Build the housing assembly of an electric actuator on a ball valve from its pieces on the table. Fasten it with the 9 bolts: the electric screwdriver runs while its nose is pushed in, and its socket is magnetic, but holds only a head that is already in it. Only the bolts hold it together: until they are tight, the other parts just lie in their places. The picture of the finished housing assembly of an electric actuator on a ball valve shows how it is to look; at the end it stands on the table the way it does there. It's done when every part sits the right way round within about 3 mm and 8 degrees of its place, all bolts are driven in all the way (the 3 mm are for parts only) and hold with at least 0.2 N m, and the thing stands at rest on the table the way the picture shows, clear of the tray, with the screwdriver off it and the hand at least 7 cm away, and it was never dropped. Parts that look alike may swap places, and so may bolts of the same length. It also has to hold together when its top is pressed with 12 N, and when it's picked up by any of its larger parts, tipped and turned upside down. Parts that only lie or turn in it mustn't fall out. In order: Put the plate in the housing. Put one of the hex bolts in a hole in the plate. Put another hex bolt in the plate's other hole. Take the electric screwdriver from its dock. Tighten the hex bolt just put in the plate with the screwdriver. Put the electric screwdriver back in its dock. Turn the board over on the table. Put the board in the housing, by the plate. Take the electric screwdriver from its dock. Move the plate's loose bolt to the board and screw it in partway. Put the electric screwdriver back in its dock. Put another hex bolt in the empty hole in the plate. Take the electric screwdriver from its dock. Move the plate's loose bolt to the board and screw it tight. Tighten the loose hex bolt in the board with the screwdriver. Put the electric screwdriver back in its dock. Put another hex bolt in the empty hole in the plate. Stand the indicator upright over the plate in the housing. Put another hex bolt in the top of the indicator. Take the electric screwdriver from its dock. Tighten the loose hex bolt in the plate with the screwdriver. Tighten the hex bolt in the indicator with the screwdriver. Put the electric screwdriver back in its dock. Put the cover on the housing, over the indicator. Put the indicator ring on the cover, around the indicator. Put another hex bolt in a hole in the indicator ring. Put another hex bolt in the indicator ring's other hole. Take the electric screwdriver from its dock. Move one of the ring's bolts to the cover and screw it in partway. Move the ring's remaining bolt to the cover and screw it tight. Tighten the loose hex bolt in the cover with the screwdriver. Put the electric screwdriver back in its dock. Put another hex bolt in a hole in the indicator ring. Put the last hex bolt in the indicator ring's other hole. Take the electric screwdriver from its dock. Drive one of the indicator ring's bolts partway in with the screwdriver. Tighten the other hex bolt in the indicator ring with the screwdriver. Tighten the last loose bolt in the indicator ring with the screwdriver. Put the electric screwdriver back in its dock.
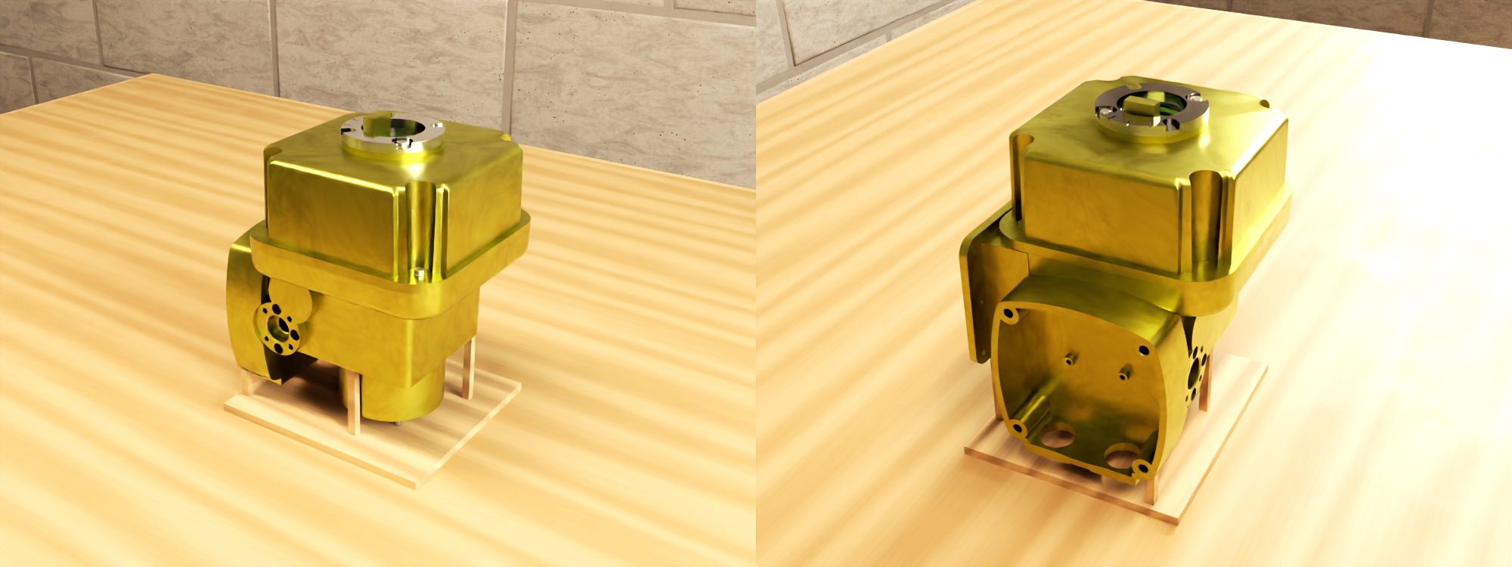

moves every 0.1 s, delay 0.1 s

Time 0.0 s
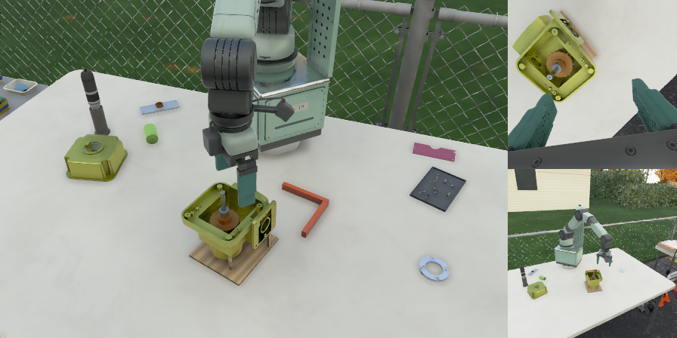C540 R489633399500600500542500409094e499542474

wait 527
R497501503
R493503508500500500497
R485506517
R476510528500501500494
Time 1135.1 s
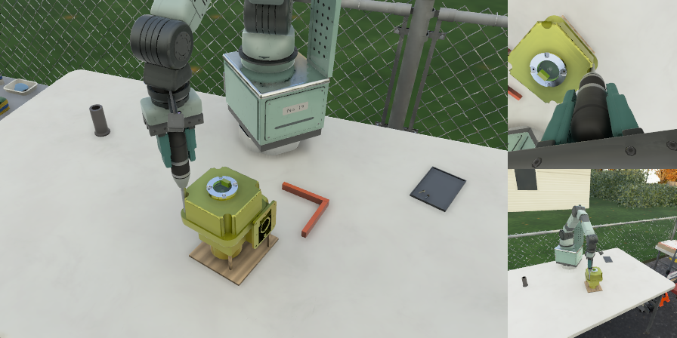C540 R463630415499600500409500458035e495537481

hold
R501503500
R501504500
hold
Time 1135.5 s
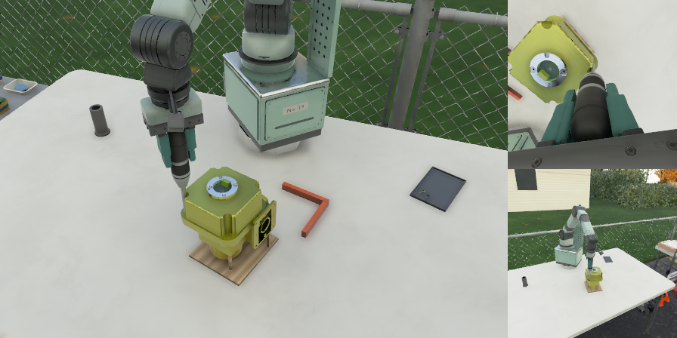C540 R463631415499600500409500458035e495537481

hold
R500504501
hold
hold
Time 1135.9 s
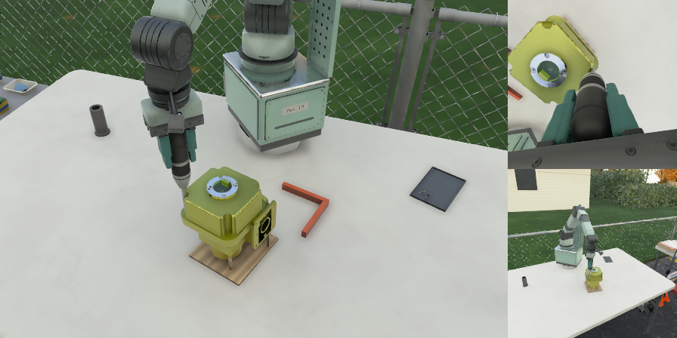C540 R463631415500600500409500458035e495537481

R500503500
hold
R500504500
hold
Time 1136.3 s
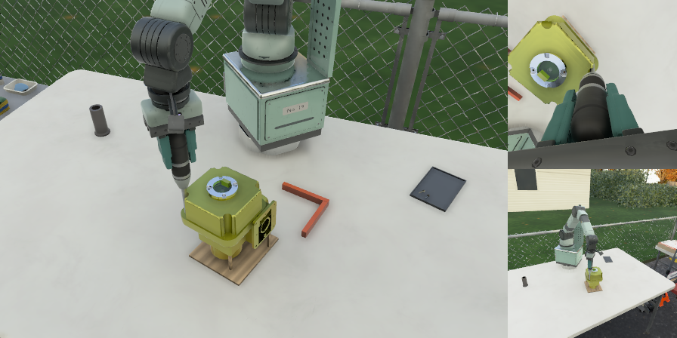C540 R463631415500600500409500458035e495537481

hold
hold
R500504500
hold
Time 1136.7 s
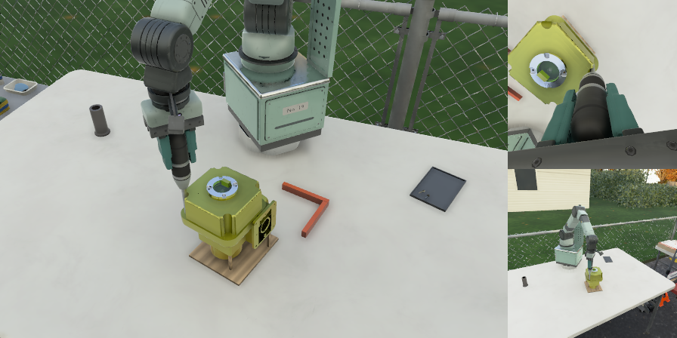C540 R463632415500600500409500458035e495537481

hold
hold
hold
R500504500
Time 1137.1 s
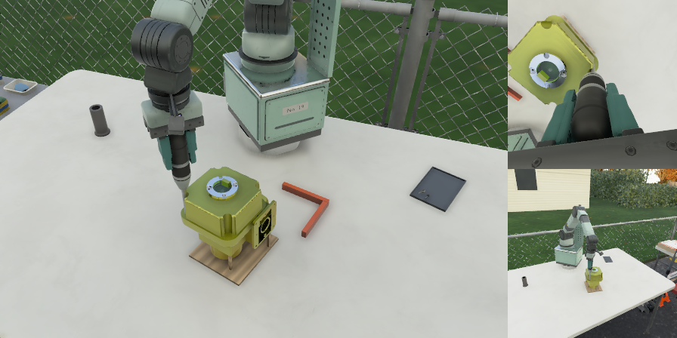C540 R463632415500600501409500458035e495537480

hold
hold
hold
hold
